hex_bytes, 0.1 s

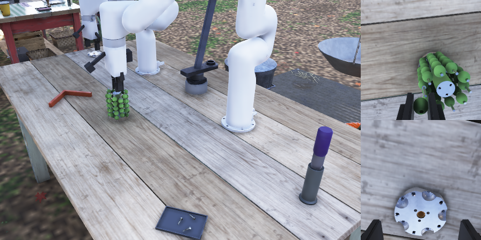R -504 586 1841, 0 100 0, -73 1 68, 85. L -226 484 1086, -4 100 7, -49 -8 87, 16. Camera 644, 0 51 86, 100 0 0

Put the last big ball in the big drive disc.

7FF8008008008008000B47F680084E80D8007E4E67
